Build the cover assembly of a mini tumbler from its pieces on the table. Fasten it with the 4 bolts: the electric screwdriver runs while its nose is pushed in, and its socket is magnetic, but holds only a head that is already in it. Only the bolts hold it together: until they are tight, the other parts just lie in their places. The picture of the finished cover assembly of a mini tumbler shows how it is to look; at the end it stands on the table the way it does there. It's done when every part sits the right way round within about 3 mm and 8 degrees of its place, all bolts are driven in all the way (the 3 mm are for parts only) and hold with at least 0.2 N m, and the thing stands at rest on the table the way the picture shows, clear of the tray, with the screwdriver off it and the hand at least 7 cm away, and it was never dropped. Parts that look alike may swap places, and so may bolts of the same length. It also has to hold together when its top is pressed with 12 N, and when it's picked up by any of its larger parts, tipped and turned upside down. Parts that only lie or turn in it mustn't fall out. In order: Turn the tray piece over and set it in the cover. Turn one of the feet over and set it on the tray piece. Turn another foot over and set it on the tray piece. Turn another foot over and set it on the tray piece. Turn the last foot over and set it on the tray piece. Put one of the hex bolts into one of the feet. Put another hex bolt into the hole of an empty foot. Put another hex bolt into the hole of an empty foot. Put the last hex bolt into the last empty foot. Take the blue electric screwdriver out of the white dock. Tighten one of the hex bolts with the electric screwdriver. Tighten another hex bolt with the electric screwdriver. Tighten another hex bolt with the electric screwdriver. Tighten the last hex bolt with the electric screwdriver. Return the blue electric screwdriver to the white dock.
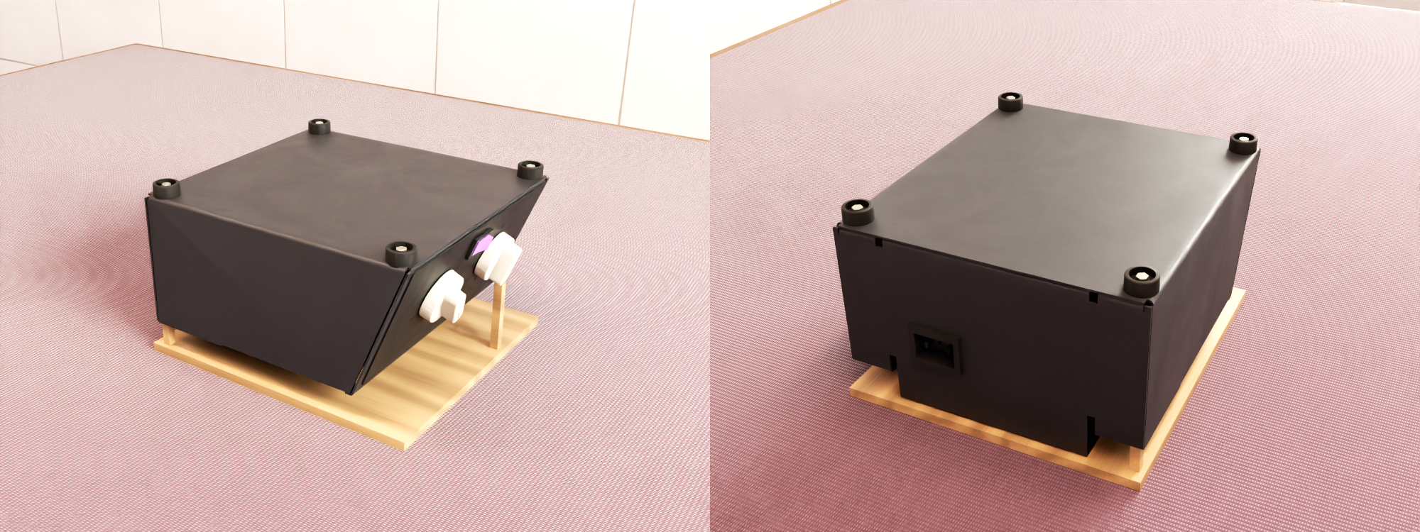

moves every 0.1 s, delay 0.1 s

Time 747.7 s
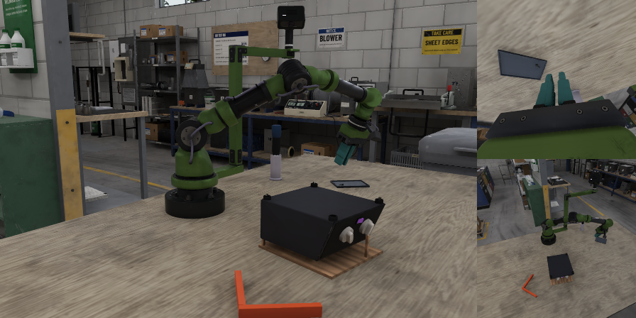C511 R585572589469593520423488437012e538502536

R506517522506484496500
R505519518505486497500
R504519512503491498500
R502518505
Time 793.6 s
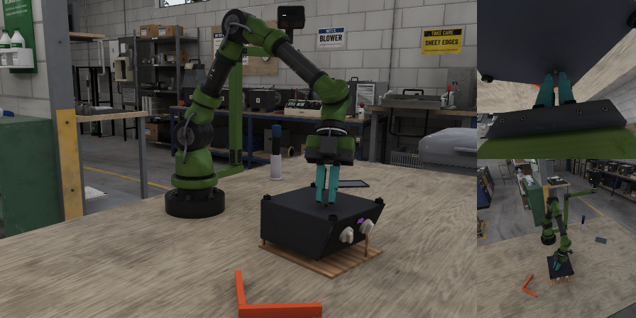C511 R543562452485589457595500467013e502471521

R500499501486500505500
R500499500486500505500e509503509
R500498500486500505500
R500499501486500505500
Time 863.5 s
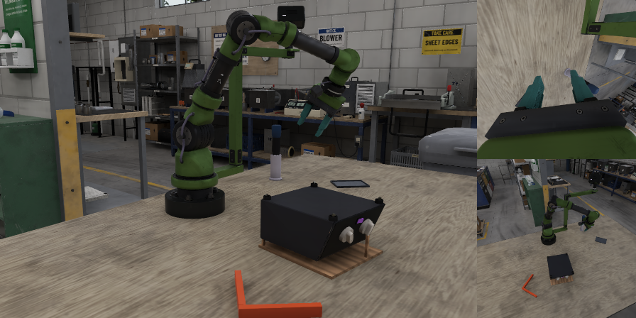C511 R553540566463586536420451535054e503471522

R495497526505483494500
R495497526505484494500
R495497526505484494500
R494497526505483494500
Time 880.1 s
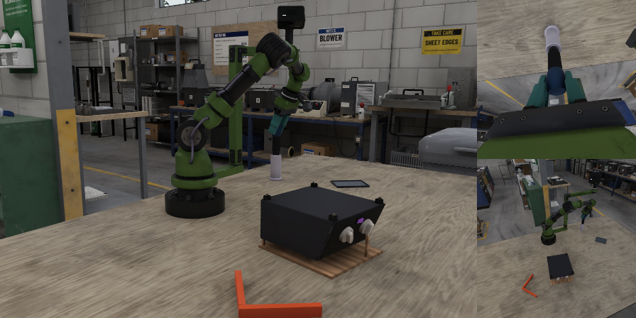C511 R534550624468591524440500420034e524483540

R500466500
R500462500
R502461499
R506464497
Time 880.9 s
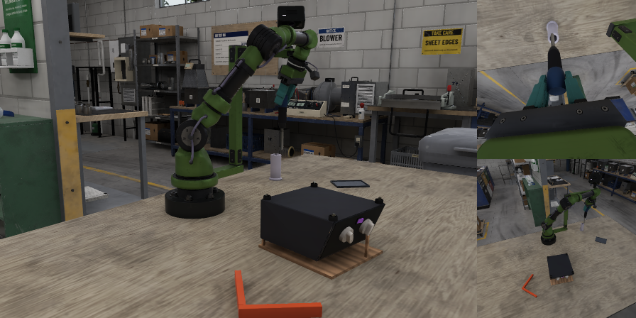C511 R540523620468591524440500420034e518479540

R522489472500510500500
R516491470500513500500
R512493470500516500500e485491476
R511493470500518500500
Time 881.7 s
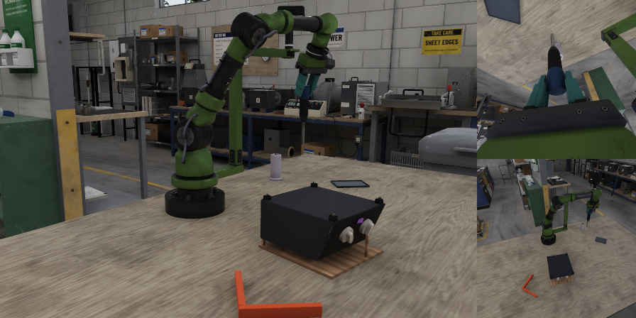C511 R554515595480591535413500451034e506472525

R510494468500518500500
R510494469500519501500
R510494469500519500500
R510494469500518500500
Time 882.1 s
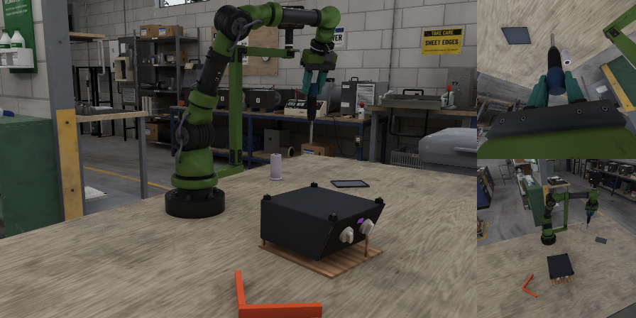C511 R558513581491591540403500477034e495468522

R511494469499518500500
R510494469499519500500
R508495468500519500500
R507495469500519500500
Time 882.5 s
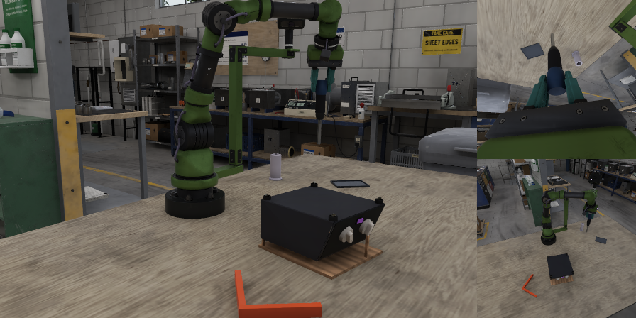C511 R563511568502592540400500505034e487465523

R505496469500519500500
R503497470500518500500
R501498469500518500500
R499499470500519500500
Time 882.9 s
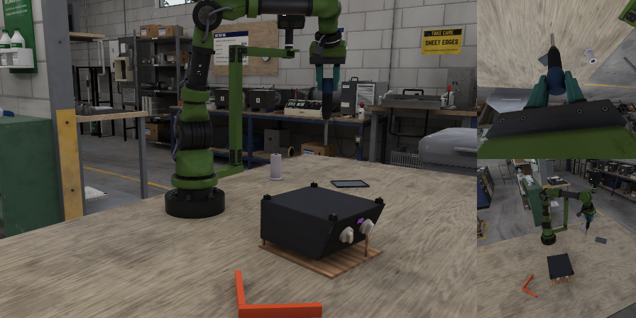C511 R565509554513591539406500533034e480463529

R498500470499519500500
R497500471499519501500
R495500471500519500500
R493501471500518500500
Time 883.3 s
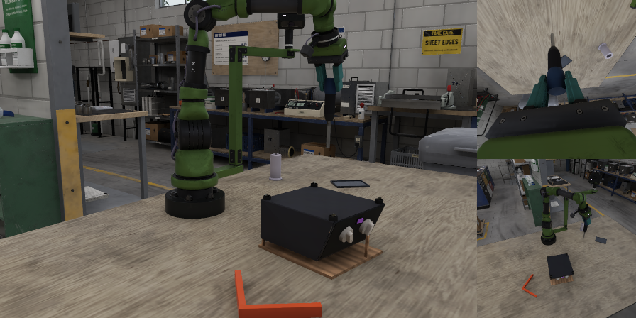C511 R564509541523592533419500558034e475462540

R491502471500518500500
R490502472500519500500
R490502472500519500500
R490502471500518501500e501503516
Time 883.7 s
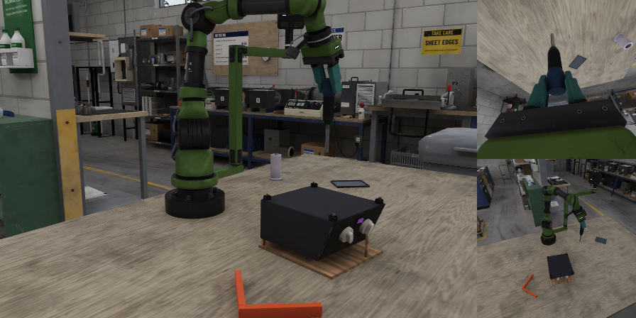C511 R561510529532591525438500579034e473463550

R490503471500519501500
R490503471499519500500
R490503471499518500500
R490502471500518500500
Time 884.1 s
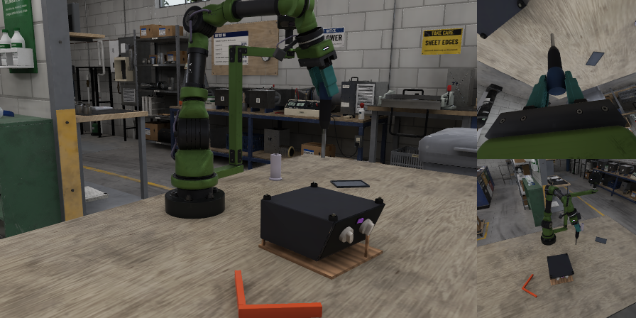C511 R557512517538591515463500593034e474464556

R490502471500519500500
R489502471500519500500
R489503470500519500500e501500498
R490503472500518500500
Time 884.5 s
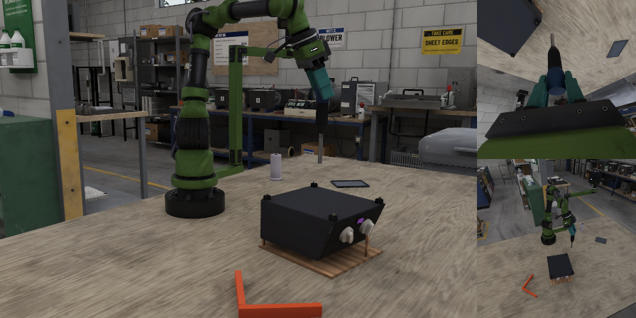C511 R552513504540591504490500599034e475465558

R492504479500514500500
R494505486500509500500e499499498
R497503494500504500500
hold
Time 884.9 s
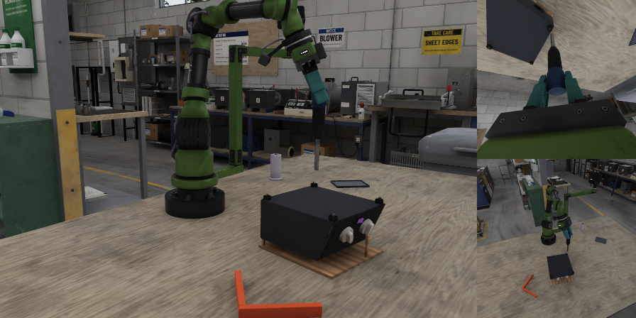C511 R549515495540591496511500599034e475465557

R500499500
hold
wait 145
R500502500
R500509499
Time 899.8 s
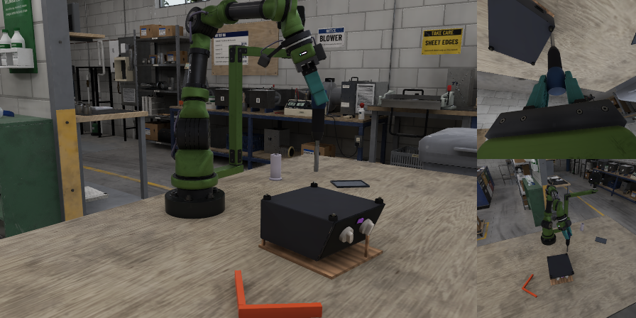C511 R548515494540591495512500599034e475464556

R499515499
R499512500e496499497
hold
hold
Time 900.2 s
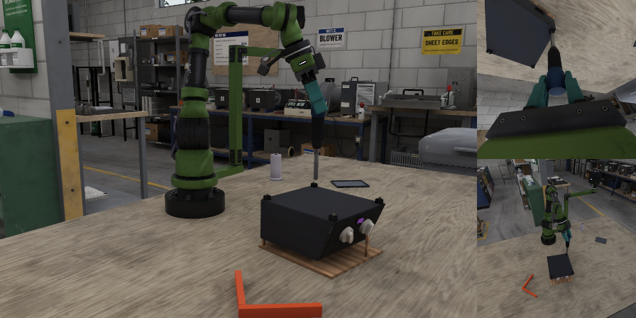C511 R548520494540591495512500599034e474464556

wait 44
R500500500
R500502500
R500505500
R500504500
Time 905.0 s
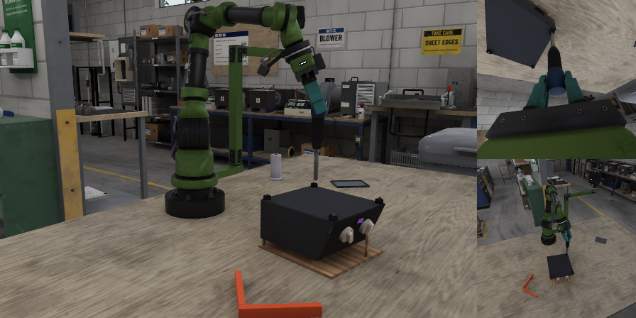C511 R548521494540591495512500599034e474464555

R500502500
hold
hold
hold
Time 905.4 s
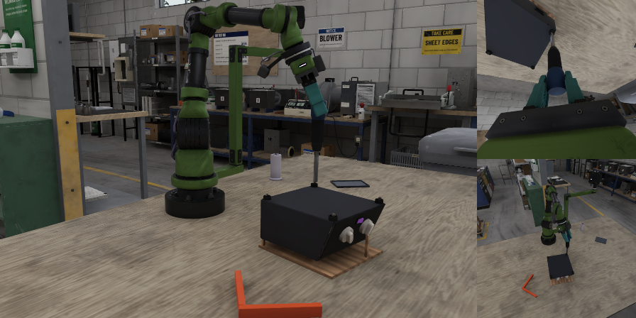C511 R548522494540591495512500599034e474464555

hold
hold
hold
hold
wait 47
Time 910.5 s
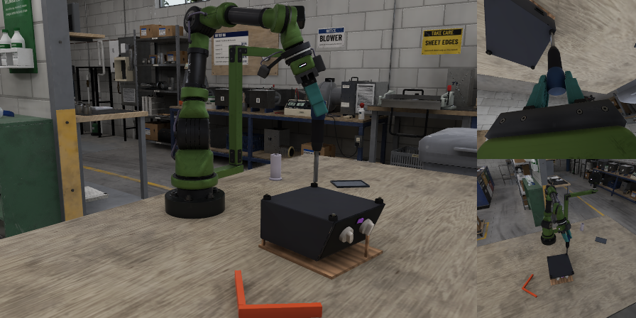C511 R548522494540591495512500599034e474464555

hold
hold
hold
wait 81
R500501500
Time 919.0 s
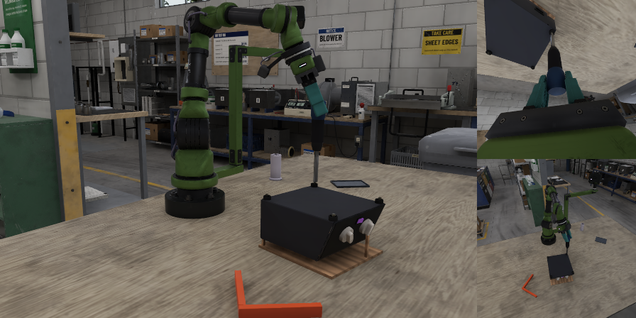C511 R548522494540591495512500599034e474464555

R500499500
R499498501
R499496501
R499496500
R499497500
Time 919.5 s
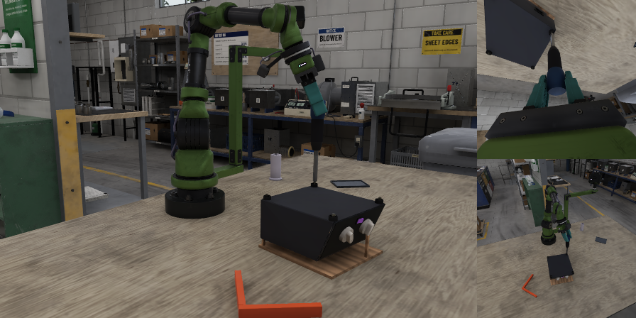C511 R548521494540591496512500599034e474464555

hold
hold
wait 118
R500501500
R500504500
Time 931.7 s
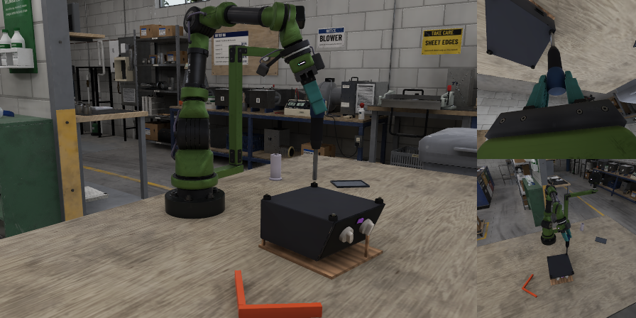C511 R548521494540591495512500599034e474464556

R500504500
hold
hold
hold
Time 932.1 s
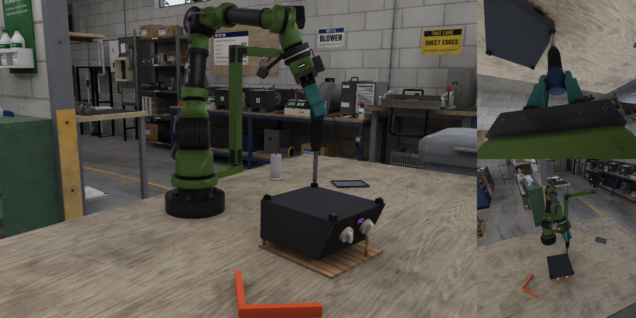C511 R548522494540591496512500599034e474464556

hold
hold
hold
hold
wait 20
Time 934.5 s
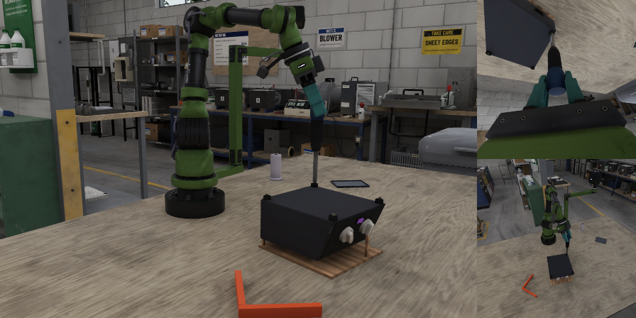C511 R548522494540591496512500599034e474464555

hold
hold
hold
hold
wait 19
